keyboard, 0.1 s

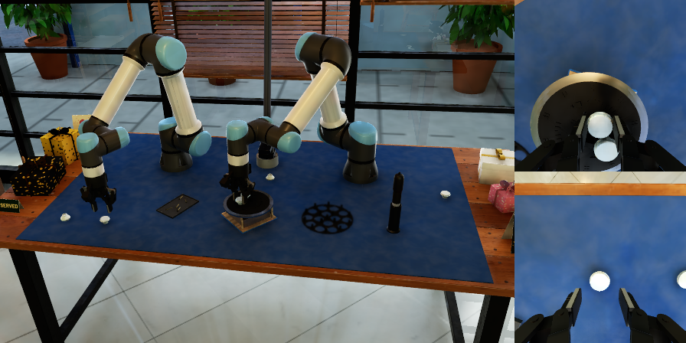R -637 1034 1607, -1 100 0, -98 -1 19, 53. L -107 1004 1600, -2 100 0, -79 -2 61, 36. Camera 1867, -2 49 87, 100 4 0

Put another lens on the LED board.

L> f1 x16
